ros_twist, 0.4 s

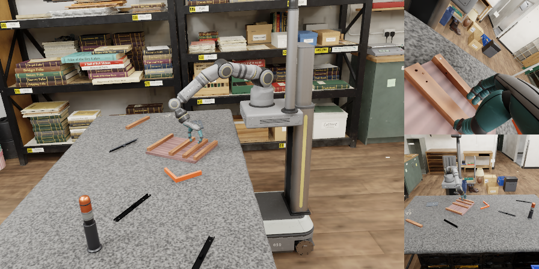R 451 228 64, 3 0 -100, -87 49 -2, 38, tips 13 14 105, 18 64 105, 3 65 105. Base. Camera 402 1899 743, 1 -93 -36, -100 2 -6

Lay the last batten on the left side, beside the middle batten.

twist: {linear: {x: 0.040, y: -0.067, z: 0.044}, angular: {x: -0.03, y: 0.03, z: -0.55}}
gripper: {position: 0.042}
thumb: {thumb_x: 0.000, thumb_y: -0.004, thumb_z: 0.000}
index: {index_x: 0.000, index_y: 0.004, index_z: 0.000}
middle: {middle_x: 0.000, middle_y: 0.002, middle_z: 0.000}
cmd_vel: {linear: {x: 0.000, y: 0.000}, angular: {z: 0.000}}
